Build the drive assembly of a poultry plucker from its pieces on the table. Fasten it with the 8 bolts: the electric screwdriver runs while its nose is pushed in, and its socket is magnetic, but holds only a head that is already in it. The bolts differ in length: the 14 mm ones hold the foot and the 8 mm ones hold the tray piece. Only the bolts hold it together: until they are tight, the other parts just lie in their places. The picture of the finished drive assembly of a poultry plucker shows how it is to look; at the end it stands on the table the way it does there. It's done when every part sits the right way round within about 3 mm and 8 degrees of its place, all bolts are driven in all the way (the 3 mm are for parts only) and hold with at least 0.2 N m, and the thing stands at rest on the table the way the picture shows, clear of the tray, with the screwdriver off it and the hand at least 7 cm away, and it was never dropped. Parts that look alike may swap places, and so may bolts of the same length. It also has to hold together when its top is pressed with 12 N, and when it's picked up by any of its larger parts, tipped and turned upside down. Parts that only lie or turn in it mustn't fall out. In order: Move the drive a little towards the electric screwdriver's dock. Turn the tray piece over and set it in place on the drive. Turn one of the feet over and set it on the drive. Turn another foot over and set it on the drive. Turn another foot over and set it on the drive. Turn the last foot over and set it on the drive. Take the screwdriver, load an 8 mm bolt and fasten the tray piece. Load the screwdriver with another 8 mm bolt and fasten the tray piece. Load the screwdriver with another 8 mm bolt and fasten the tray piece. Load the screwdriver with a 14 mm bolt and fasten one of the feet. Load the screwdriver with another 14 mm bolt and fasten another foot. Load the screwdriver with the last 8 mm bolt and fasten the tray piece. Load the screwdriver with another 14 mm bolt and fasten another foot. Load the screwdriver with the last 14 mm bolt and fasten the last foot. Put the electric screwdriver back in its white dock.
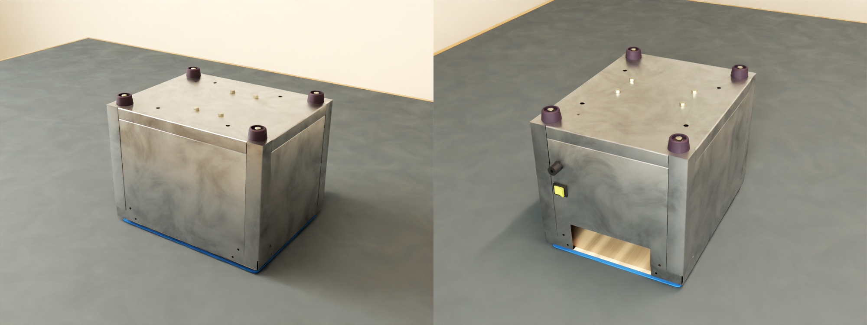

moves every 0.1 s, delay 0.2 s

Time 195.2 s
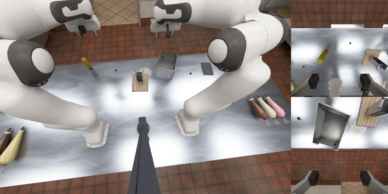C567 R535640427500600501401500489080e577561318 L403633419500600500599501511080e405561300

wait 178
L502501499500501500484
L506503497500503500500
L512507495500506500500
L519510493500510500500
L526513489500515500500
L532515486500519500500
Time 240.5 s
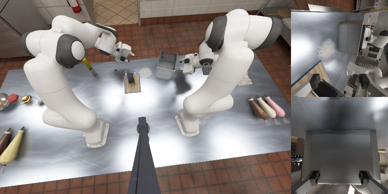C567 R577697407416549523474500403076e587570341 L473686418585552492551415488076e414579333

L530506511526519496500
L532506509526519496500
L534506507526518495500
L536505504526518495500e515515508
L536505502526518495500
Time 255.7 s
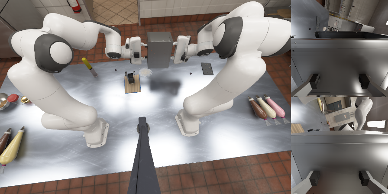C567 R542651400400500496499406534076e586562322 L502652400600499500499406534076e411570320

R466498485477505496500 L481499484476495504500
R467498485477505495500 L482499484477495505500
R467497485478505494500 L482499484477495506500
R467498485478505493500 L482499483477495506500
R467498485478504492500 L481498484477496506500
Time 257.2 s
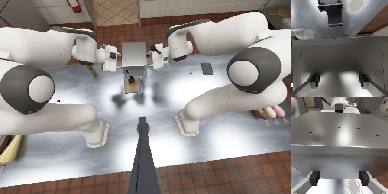C567 R500655381409542495494498600076e582558302 L458655378591541506494499600076e413558282

R477545490500498495500 L494545490500500505500
R483547493 L500548493500500503500
R487546496500498499500 L505549496
R489544498 L508549498500500501500
R491540498500498501500 L509545498
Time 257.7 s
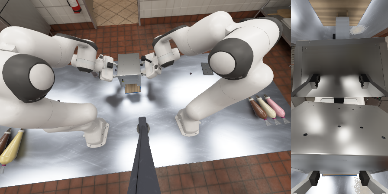C567 R492678378414551493491500600076e569562319 L450677373587549507491501600076e408560296

R491533497 L510537498500500500500
R491522497 L509525498
R490511497 L508513499
hold
R490499498
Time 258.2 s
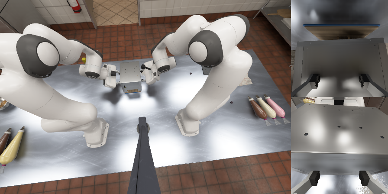C567 R492696378414551491490500599076e562568331 L450696372586550508490501599076e404566313

hold
hold
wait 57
R490499497501499501500 L508500499
R490501497 L508501499502501500500
R490502496502499502500 L507501498
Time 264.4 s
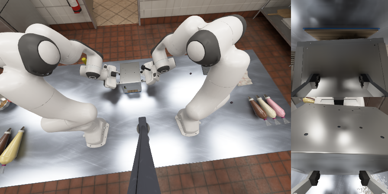C567 R492696378414551491490500599076e562569331 L450697372586550508490501599076e404566313

R490502496503499502500 L508502499502501500500
R490502497 L508503499503501500500
R490502497502499502500 L508504499
R490503497502499502500 L507504499502501500500
R490503497 L507504499
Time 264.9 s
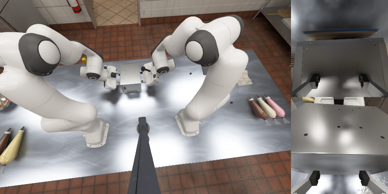C567 R491699377414550493490496599076e561570333 L449698372585551510490497599076e403566314

R490502498 L508504500
R491501498
R491500498 L509501500
R491500498
hold
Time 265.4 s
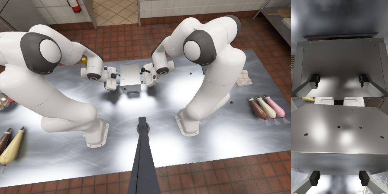C567 R491700377413550494490495599076e560571334 L449700372585551511490496599076e403567316

R490498498
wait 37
R491498499 L509500501
R491498499500499500500
R492498499 L509500501500501499500
L509500501
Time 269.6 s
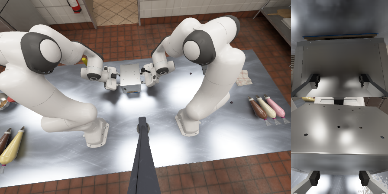C567 R491701377414550493490495599076e560571334 L449701372585551511490496599076e403567316

R491498499 L509501501
L509501501
R491499498 L509502500
hold
R491500497 L508501500
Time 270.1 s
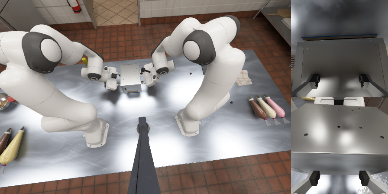C567 R491701377414550493490495599076e560571334 L449701372585551511490496599076e403568318

R491500498 L508501500
R491501498
R490500498 L508500500
L508500500500501499500
hold
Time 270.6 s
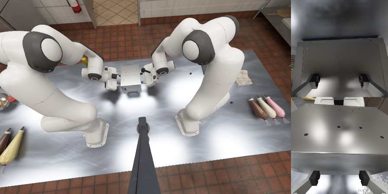C567 R491702377414550494490495599076e560571335 L449702372585551511490496599076e402568318

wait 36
R491499498 L508501500
R492500498 L507501500
R493499498 L506500500
R495499498500499500500 L504500500
R496499499 L503500500500500500500
R498499499500500500500 L502500499
R499499500 L501500500
R500500501 L499500500
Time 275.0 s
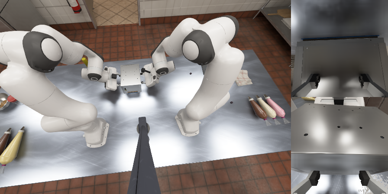C567 R491702377414550493490495599076e560572335 L449702372586550511490496599076e402568318

R502500502 L498500500
R503499502 L497500500
R503497501 L496498500
R503496501 L496495500
R503495500 L497494500
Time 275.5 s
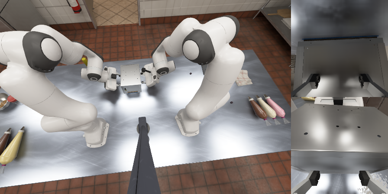C567 R492702378414550494490495599076e560571335 L448702372586550511490496599076e402568318

R503495500 L498495500
L498497500
R501499500
hold
hold
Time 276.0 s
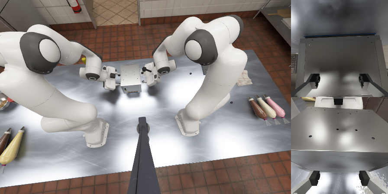C567 R493700378414550494490495599076e561570334 L447700372586550511490496599076e402567316

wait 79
R500499500 L500498500
R501496500 L499496500
R503491500 L497492500
R505485501500500499500 L495487501500500501500
R508478503500500497500 L494480504500502502500
R511471504500500496500 L492475509501503504500
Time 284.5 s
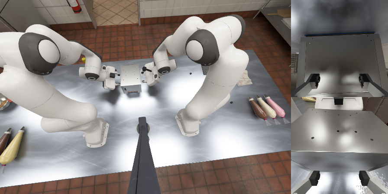C567 R494697378414550494490495599076e564568330 L446697372586550511490496599076e403565312

R514465505501500493500 L490474516501505506462
R515461505501500490500 L489477523501508509500
R516458505501499488500 L489486530502510512500
R517456505501499487500 L490497535502512513500
R517455506501500486500 L490509536501512513500
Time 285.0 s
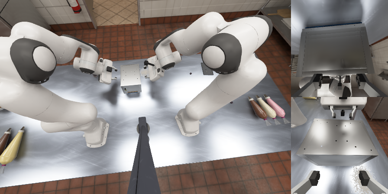C567 R500682380419559494490496599076e572561317 L442686378581558505498494600057e405562304

R516455506502500486500 L490521537501512513500
R515456505502500486500 L491529536501512512500
R515458504501499486500 L492534533500513511500
R514463503501499488500 L493535530500512510500
R512469502501500490500 L496534526500510508500
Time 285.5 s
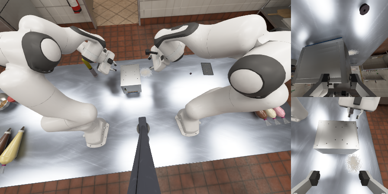C567 R510657382438578496489497599076e585558291 L436693399563576488524495597038e401572324

R509476501501500492500 L497529521500508506500
R506484501501500494500 L498523516500506505500
R503492500 L499516510500503503500
L501510504
R500499500 L500506501
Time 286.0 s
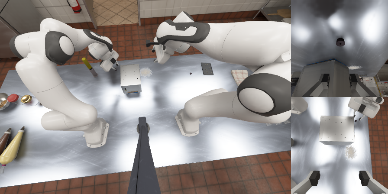C567 R515644383450587497489497599076e587559283 L434707411551583478540500592038e401582336

L501502500
hold
R500500500
hold
hold
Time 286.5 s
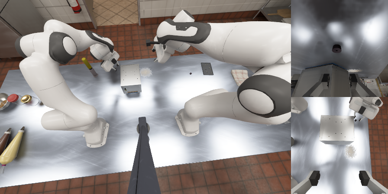C567 R515643383450587497488497599076e587559283 L434710412550583477540501592038e401584338

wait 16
L499502500
L497504500
L494508501500500501500
L491512502
L491516502500500500500
L491516502
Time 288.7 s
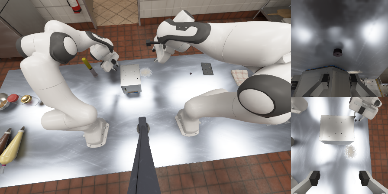C567 R515643383450587497488497599076e587559283 L432713412550584477540501591038e401586340

L494514501
L497512500500500500476
L499508500
L500505500
hold
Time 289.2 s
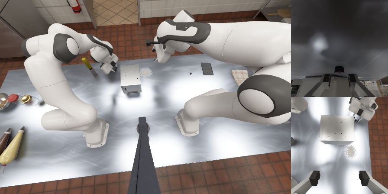C567 R515643383450587497488497599076e587559283 L429720412550583477541501591019e399590343

hold
hold
L500502499500500500494
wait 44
R499500500500499500460 L500501499
R495499500501498502500 L501499499
R490499499502495505500 L502494499
R484498497504492509500 L502486499501501499500
